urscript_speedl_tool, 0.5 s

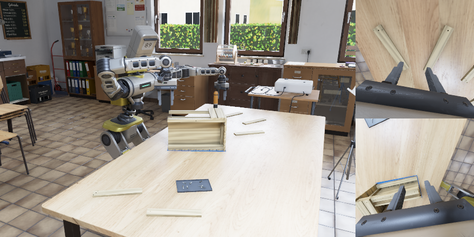R -62 370 1491, 0 100 0, -100 0 2, 50. L 336 532 2294, 0 100 -1, 67 -1 -74, 58. Base. Camera 662, 0 29 96, 100 0 0

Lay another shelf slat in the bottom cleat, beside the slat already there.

speedl(in_tool([0.000, 0.000, 0.000, 0.00, 0.00, 0.00]), a=5) # right
rq_move(139) # right
speedl(in_tool([0.068, -0.191, 0.037, 0.01, 0.01, -1.12]), a=5) # left
rq_move(121) # left
set_base([0.000, 0.000, 0.000])
